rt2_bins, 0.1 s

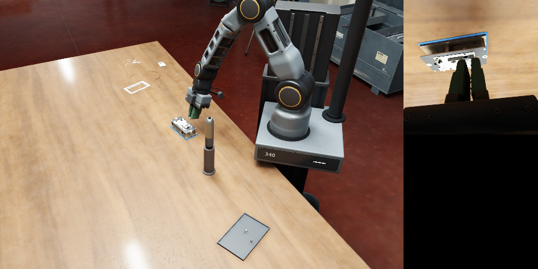R 19 -376 79, 27 -19 -94, 61 80 1, 6. Base. Camera 1202 -32 934, -76 -20 -61, -25 97 0

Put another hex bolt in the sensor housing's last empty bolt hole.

0 127 127 122 128 129 127 239 128 128 128
